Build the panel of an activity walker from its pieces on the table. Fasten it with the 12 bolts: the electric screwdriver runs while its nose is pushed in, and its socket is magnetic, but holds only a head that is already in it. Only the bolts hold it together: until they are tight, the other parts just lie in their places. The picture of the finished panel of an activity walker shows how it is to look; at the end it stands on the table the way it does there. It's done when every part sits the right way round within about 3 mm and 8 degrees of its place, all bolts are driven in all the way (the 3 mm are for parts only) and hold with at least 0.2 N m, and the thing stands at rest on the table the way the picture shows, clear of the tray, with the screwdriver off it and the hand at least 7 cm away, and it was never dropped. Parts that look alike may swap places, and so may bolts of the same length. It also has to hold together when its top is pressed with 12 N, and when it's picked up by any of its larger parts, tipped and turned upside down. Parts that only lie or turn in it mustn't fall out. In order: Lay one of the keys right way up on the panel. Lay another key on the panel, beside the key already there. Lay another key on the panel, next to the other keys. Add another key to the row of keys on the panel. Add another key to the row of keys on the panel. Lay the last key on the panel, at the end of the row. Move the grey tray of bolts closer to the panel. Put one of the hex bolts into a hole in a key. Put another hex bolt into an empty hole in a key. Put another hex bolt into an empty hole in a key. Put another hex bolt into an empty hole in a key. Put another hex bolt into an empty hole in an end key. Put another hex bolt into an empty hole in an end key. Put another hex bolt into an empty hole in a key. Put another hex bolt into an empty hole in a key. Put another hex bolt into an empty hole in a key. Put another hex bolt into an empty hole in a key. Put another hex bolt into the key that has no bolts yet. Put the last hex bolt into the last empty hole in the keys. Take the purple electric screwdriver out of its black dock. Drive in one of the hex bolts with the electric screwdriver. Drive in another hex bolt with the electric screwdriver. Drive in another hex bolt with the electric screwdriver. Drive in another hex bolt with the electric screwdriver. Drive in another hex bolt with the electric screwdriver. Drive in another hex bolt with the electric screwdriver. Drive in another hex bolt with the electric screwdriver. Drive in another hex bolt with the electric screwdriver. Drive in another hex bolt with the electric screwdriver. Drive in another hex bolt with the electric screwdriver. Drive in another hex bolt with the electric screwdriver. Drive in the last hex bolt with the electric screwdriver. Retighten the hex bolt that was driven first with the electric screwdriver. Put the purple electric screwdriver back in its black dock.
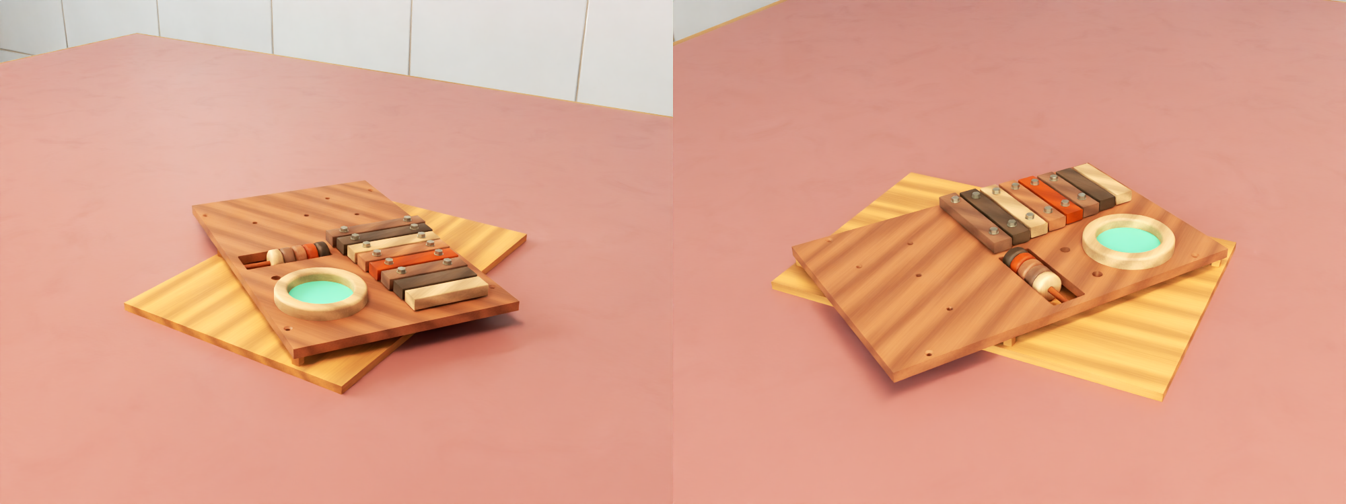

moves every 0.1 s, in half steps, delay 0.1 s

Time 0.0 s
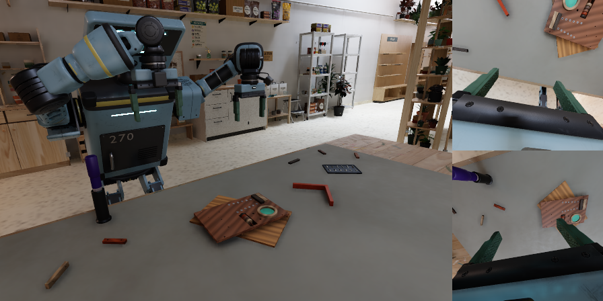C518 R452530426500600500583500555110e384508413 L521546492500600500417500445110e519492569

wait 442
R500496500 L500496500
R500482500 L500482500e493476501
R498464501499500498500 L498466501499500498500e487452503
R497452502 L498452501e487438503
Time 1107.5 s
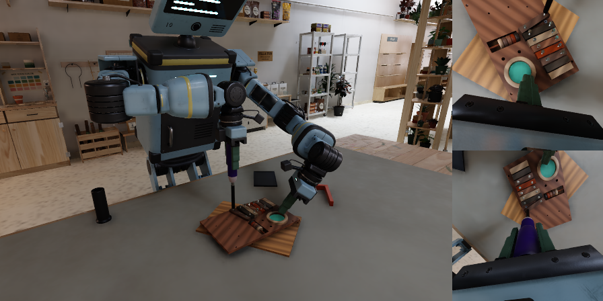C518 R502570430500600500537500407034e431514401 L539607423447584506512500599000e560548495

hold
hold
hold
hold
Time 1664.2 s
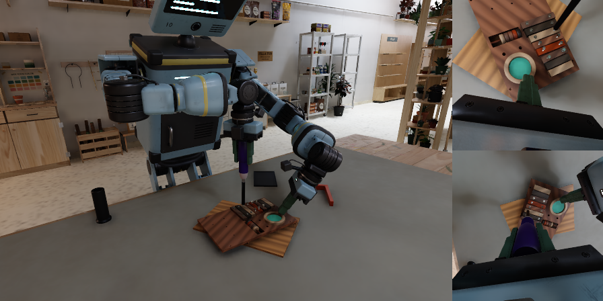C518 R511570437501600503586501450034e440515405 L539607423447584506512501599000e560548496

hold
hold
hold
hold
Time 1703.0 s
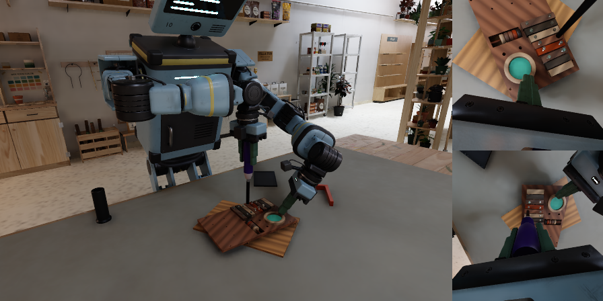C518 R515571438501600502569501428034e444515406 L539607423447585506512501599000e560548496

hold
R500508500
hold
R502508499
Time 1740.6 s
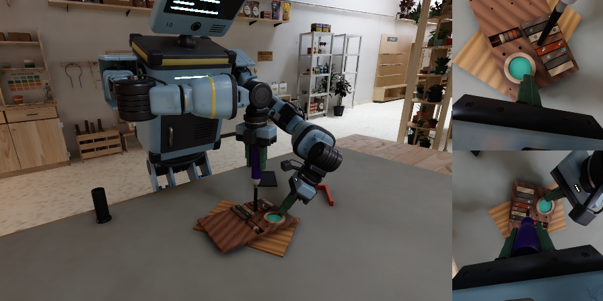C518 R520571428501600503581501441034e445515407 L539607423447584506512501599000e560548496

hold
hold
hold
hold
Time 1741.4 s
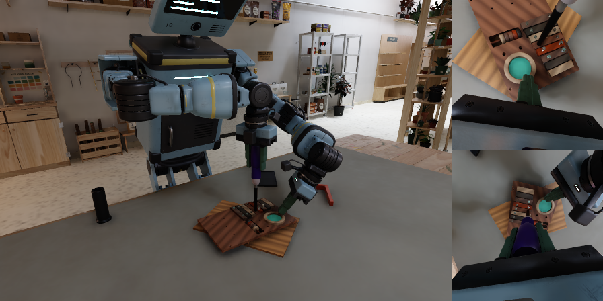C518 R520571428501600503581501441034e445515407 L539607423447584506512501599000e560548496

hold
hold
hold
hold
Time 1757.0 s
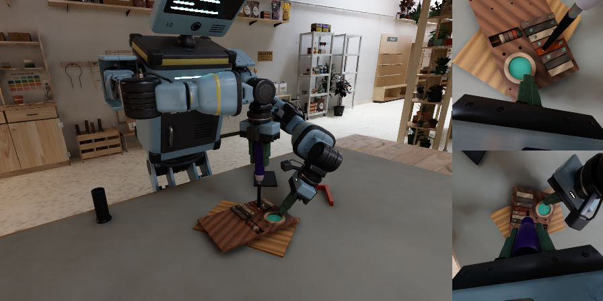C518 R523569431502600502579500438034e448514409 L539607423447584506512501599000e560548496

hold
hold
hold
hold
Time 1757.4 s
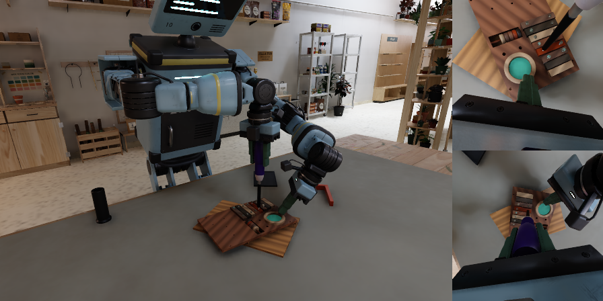C518 R523569431502600502579500438034e448514409 L539607423447584506512501599000e560548496

hold
hold
hold
hold
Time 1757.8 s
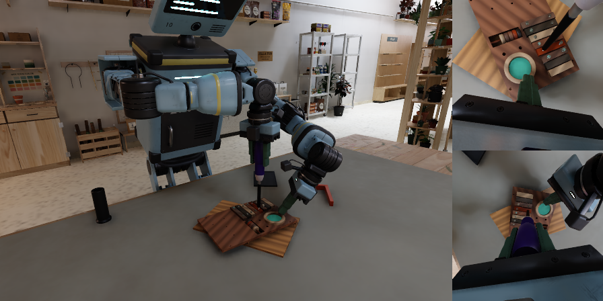C518 R523569431501600502579500438034e448514409 L539607423447584506512501599000e560548496

hold
hold
hold
hold
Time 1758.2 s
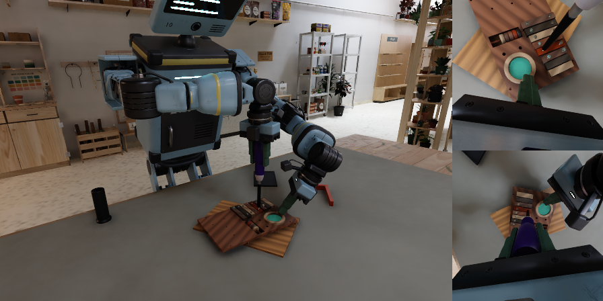C518 R523569431502600502579500438034e448514409 L539607423447584506512501599000e560548496

hold
hold
hold
hold
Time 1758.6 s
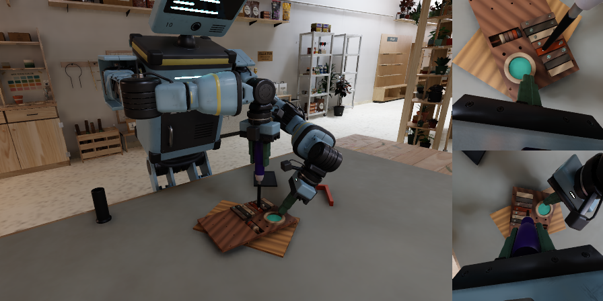C518 R523569431502600502579500438034e448514409 L539607423447584506512501599000e560548496

hold
hold
hold
hold
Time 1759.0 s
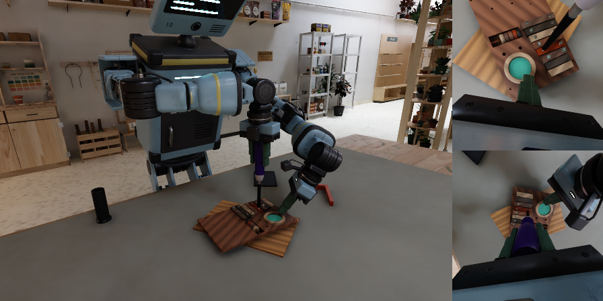C518 R523569431502600502579500438034e448514409 L539607423447584506512501599000e560548496

hold
hold
hold
hold
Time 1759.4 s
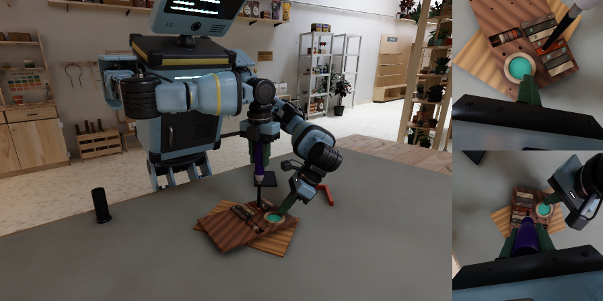C518 R523569431502600502579500438034e448514409 L539607423447584506512501599000e560548496

hold
hold
hold
hold
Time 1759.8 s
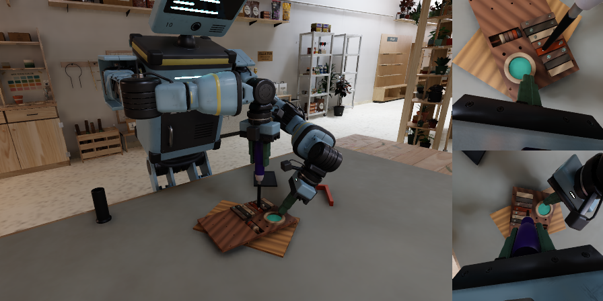C518 R523569431502600502579500438034e448514409 L539607423447584506512501599000e560548496

hold
hold
hold
hold
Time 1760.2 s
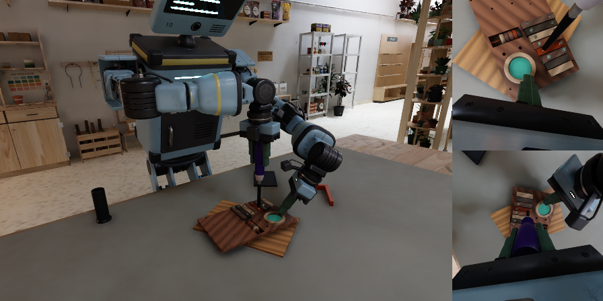C518 R523569431502600502579500438034e448514409 L539607423447584506512501599000e560548496

hold
hold
hold
hold
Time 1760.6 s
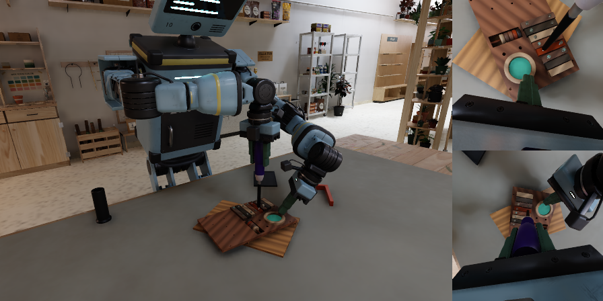C518 R523569431502600502579500438034e448514409 L539607423447584506512501599000e560548496

hold
hold
hold
hold
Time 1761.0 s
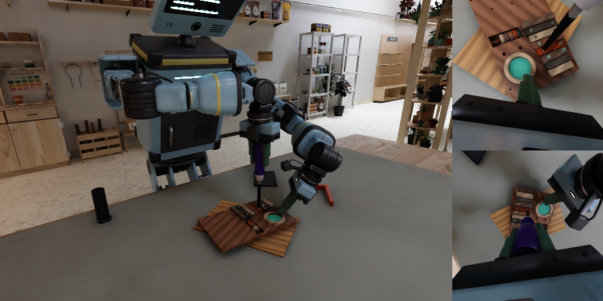C518 R523569431502600502579500438034e448514409 L539607423447584506512501599000e560548496

hold
hold
hold
hold
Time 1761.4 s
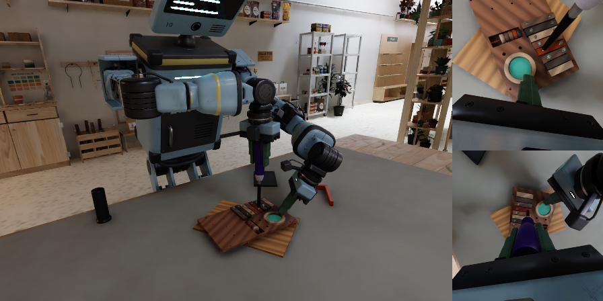C518 R523569431502600502579500438034e448514409 L539607423447584506512501599000e560548496

hold
hold
hold
hold
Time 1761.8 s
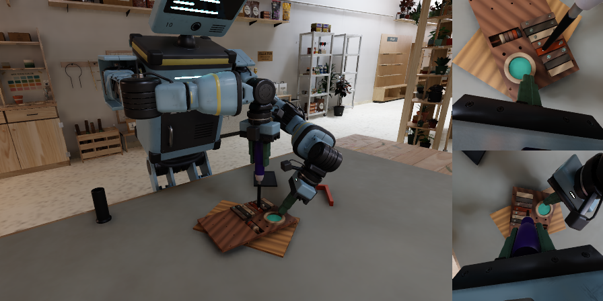C518 R523569431502600502579500438034e448514409 L539607423447584506512501599000e560548496

hold
hold
hold
hold
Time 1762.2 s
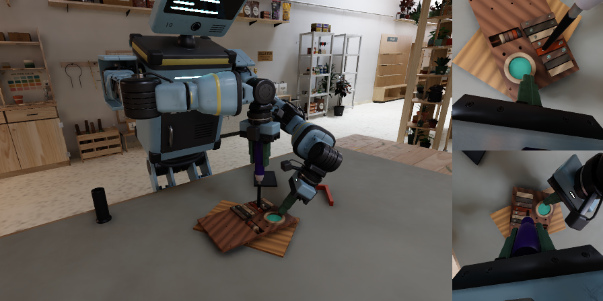C518 R523569431501600502579500438034e448514409 L539607423447584506512501599000e560548496

hold
hold
hold
hold
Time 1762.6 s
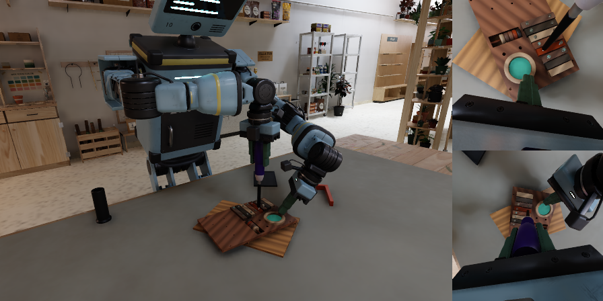C518 R523569431502600502579500438034e448514409 L539607423447584506512501599000e560548496

hold
hold
hold
hold
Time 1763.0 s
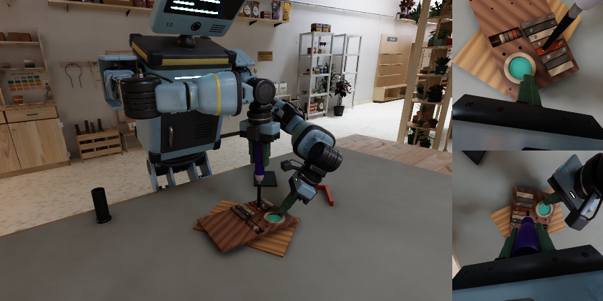C518 R523569431502600502579500438034e448514409 L539607423447584506512501599000e560548496

hold
hold
hold
hold
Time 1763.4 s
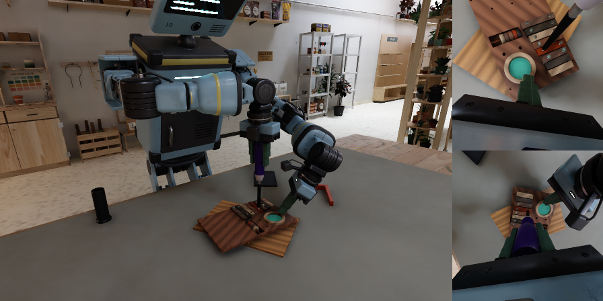C518 R523569431502600502579500438034e448514409 L539607423447584506512501599000e560548496

R500500500
R502502499
hold
hold
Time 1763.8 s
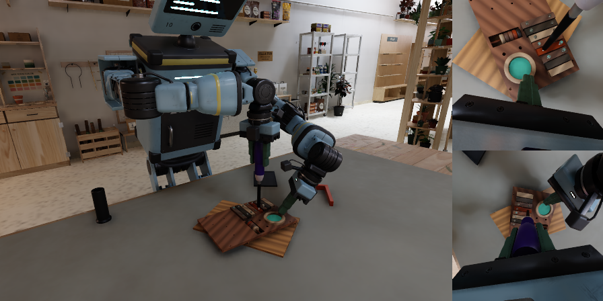C518 R523569431502600502579500438034e448514409 L539607423447584506512501599000e560548496

R502498499
R503500500
hold
R502502499
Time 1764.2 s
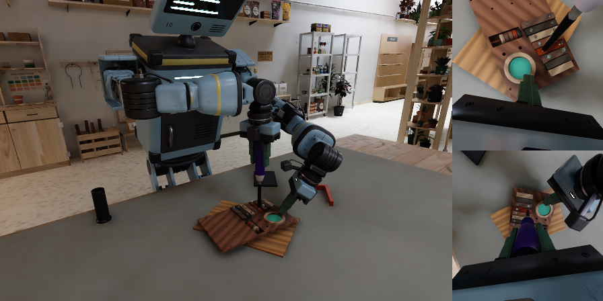C518 R523569431502600502579500438034e448514409 L539607423447584506512501599000e560548496

hold
hold
hold
hold
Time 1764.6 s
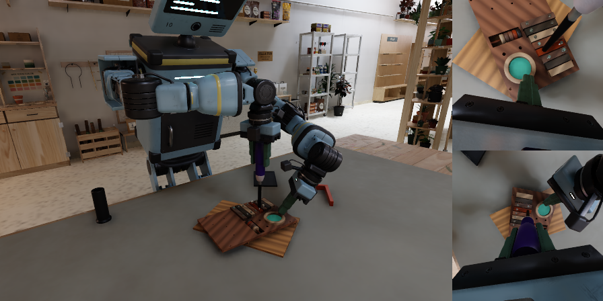C518 R523570431502600502579500438034e448514409 L539607423447584506512501599000e560548496

hold
hold
hold
hold
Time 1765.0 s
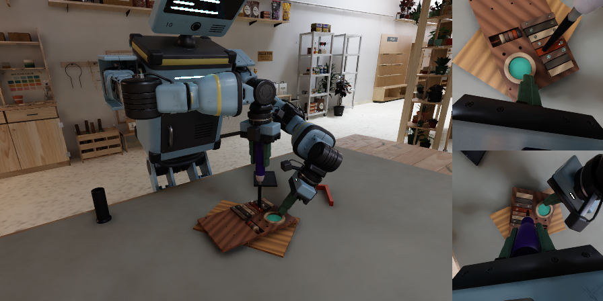C518 R523570431502600502579500438034e448514409 L539607423447584506512501599000e560548496

hold
hold
hold
hold
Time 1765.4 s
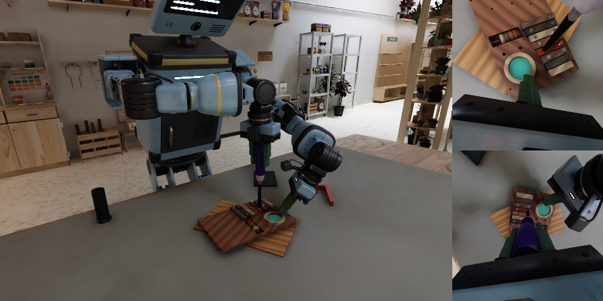C518 R523570431502600502579500438034e448514409 L539607423447584506512501599000e560548496

hold
hold
hold
hold
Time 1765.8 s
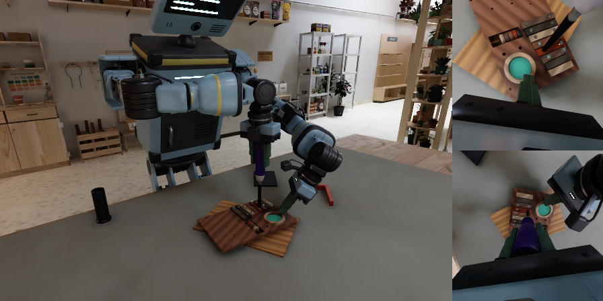C518 R523570431502600502579500438034e448514409 L539607423447584506512501599000e560548496

hold
hold
hold
hold
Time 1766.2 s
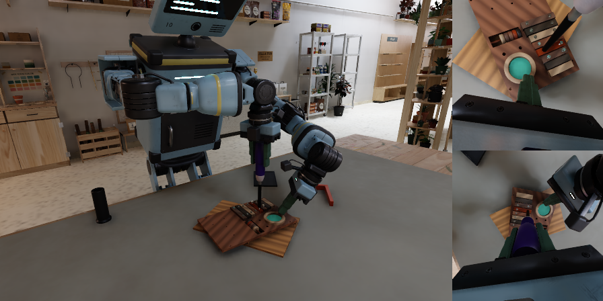C518 R523570431502600502579500438034e448514409 L539607423447584506512501599000e560548496

hold
hold
hold
hold
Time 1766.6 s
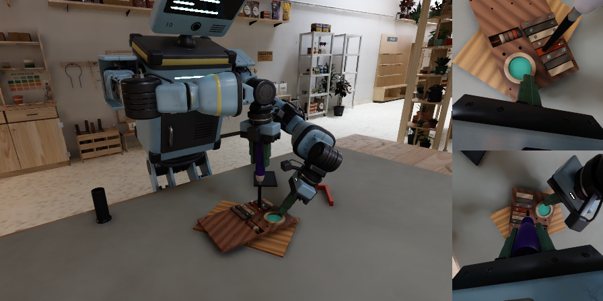C518 R523570431502600502579500438034e448514409 L539607423447584506512501599000e560548496

hold
hold
hold
hold
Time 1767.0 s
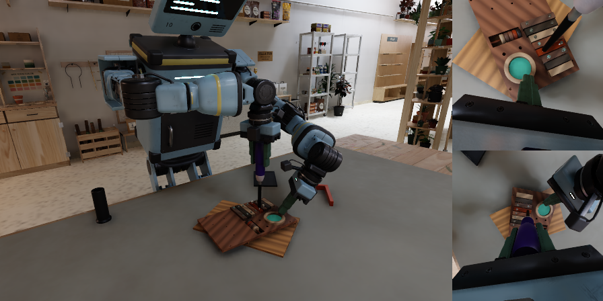C518 R523570431502600502579500438034e448514409 L539607423447584506512501599000e560548496

hold
hold
hold
hold
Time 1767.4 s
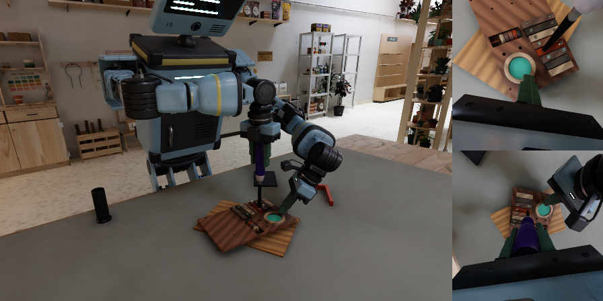C518 R523570431502600502579500438034e448514409 L539607423447584506512501599000e560548496

hold
hold
hold
hold
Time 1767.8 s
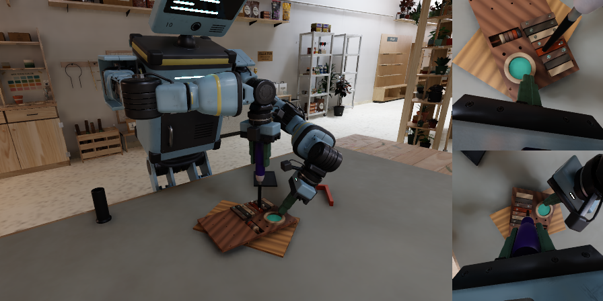C518 R523570431502600502579500438034e448514409 L539607423447584506512501599000e560548496

hold
hold
hold
hold
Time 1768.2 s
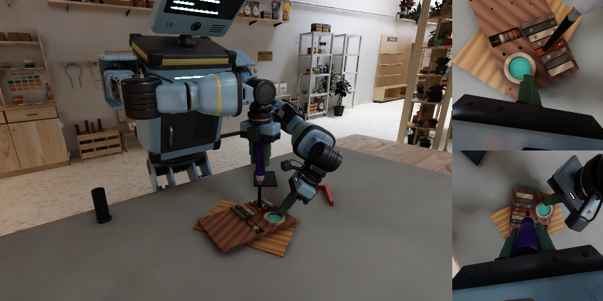C518 R523570431502600502579500438034e448514409 L539607423447584506512501599000e560548496

hold
hold
hold
hold
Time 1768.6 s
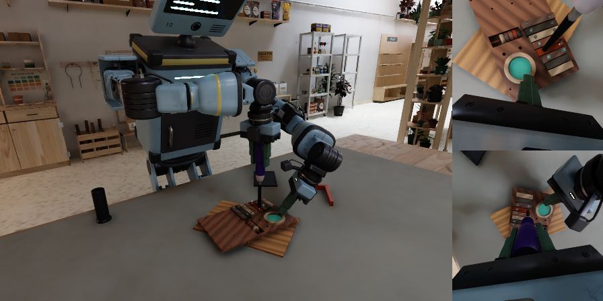C518 R523570431502600502579500438034e448514409 L539607423447584506512501599000e560548496

hold
hold
hold
hold
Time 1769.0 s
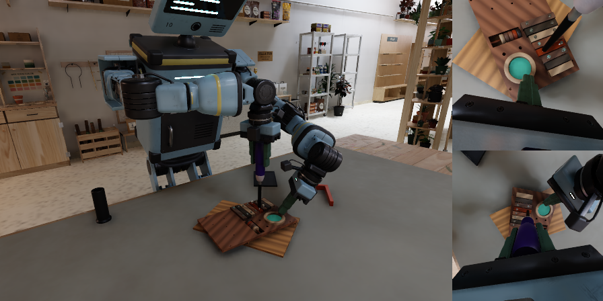C518 R523570431502600502579500438034e448514409 L539607423447584506512501599000e560548496

hold
hold
hold
R500502497
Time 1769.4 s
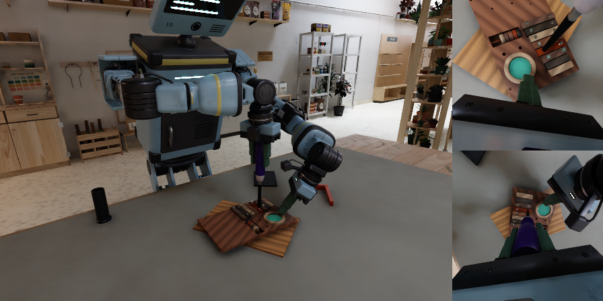C518 R523570431502600502579500438034e448514409 L539607423447584506512501599000e560548496

R500504497
R500508497
R502510499
R502510499
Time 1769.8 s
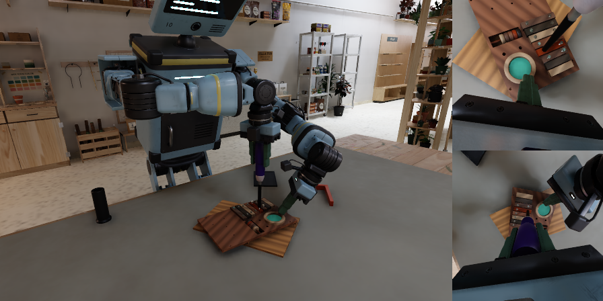C518 R523570431502600503579500438034e448514409 L539607423447585506512501599000e560548496

hold
hold
hold
hold
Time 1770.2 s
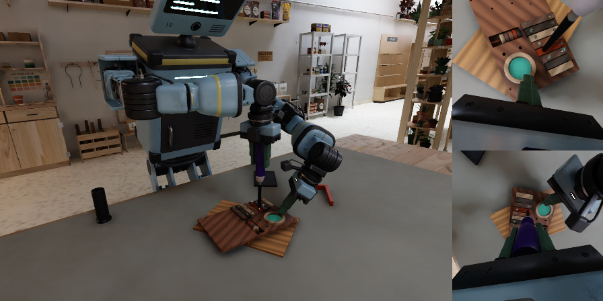C518 R523570431502600502579500438034e448514409 L539607423447585506512501599000e560548496

R500508497
hold
hold
R502508499
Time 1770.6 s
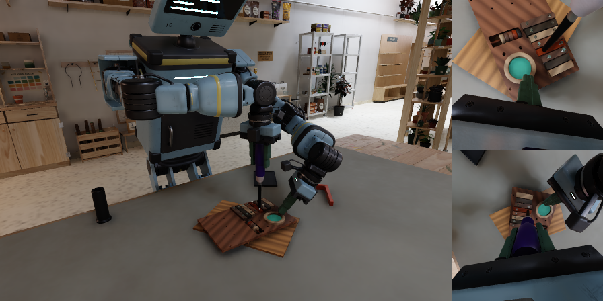C518 R523570431502600503579500438034e448514409 L539607423447585506512501599000e560548496

hold
hold
hold
R500508500
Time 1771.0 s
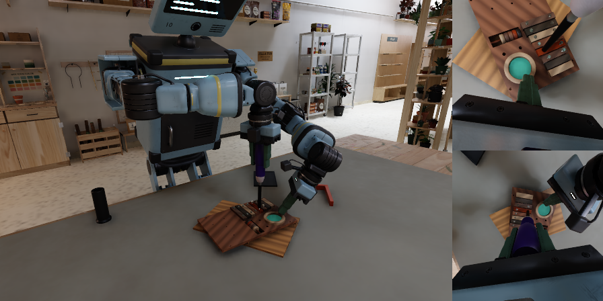C518 R523570431501600503579500438034e448514409 L539607423447585506512501599000e560548496

hold
hold
hold
hold
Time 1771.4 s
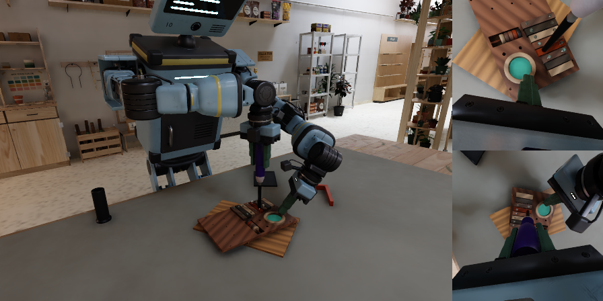C518 R523571431502600502579500438034e448514409 L539607423447585506512501599000e560548496

hold
R500508497
hold
hold
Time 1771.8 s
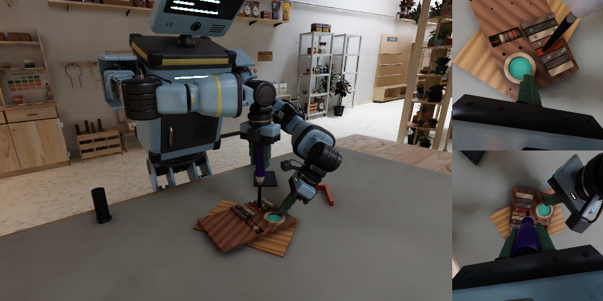C518 R523571431502600502579500439034e448515409 L539607423447585506512501599000e560548496

R502508499
hold
hold
hold
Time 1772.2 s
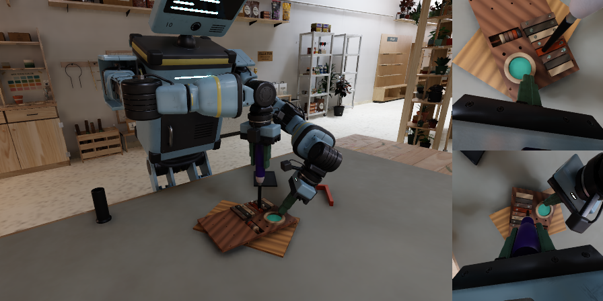C518 R523571431502600502579500438034e448515409 L539607423447585506512501599000e560548496

R502508499
hold
hold
hold
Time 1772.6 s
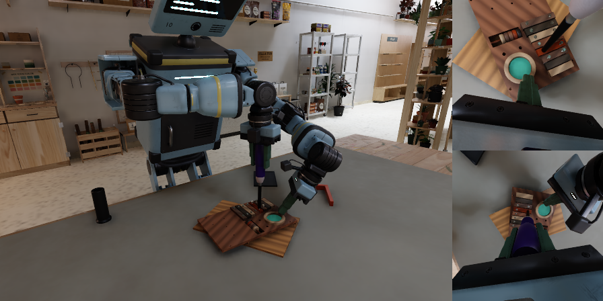C518 R523571431501600503579500438034e449515409 L539607423447585506512501599000e560548496

R500508500
hold
hold
R502508499
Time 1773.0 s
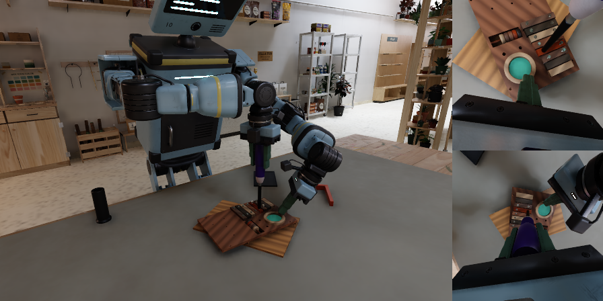C518 R523571431502600502579500438034e448515409 L539607423447585506512501599000e560548496

hold
R502508499
hold
hold
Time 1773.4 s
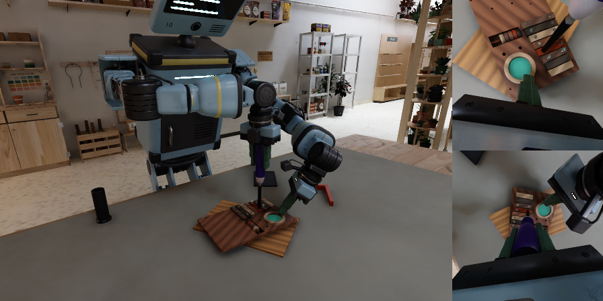C518 R523571431501600502579500438034e449515409 L539607423447585506512501599000e560548496

R502508499
hold
hold
R502508499
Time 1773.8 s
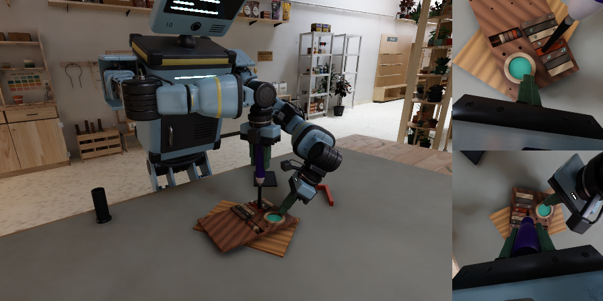C518 R523571431501600503579500438034e449515409 L539607423447585506512501599000e560548496

hold
hold
R500508500
hold
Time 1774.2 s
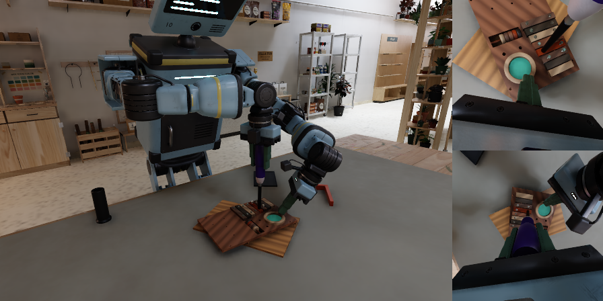C518 R523571431501600503579500438034e449515409 L539607423447585506512501599000e560548496

hold
R502510499
hold
hold
